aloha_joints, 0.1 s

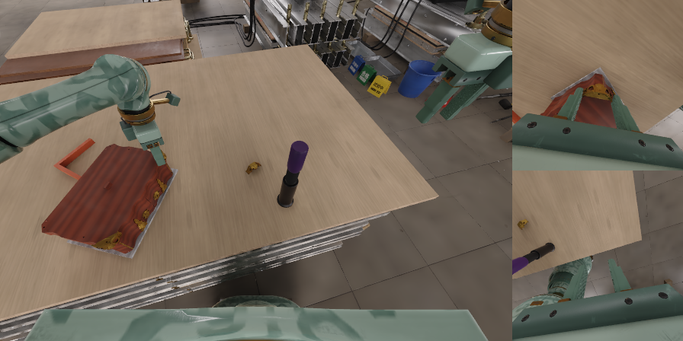R joints 123 64 -95 111 147 -124 81, 449 -323 292, 1 0 -100, 18 -98 1, 39. L joints 81 46 -76 97 117 -121 32, 509 271 104, -7 9 -99, -84 -54 1, 53. Torso joints 266. Base. Head 0 56. Camera 167 -1 528, 56 0 -83, 0 -100 0
[1.412, 0.811, -1.321, 1.685, 2.049, -2.109, 0.559, 0.48, 2.144, 1.123, -1.666, 1.939, 2.572, -2.169, 1.409, 0.35, 0.266, 0.000, 0.000, 0.000, 0.001, 0.978]

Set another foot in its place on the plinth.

[1.407, 0.811, -1.321, 1.683, 2.041, -2.105, 0.555, 0.27, 2.145, 1.121, -1.666, 1.938, 2.573, -2.170, 1.410, 0.35, 0.266, 0.000, 0.000, 0.000, 0.003, 0.976]
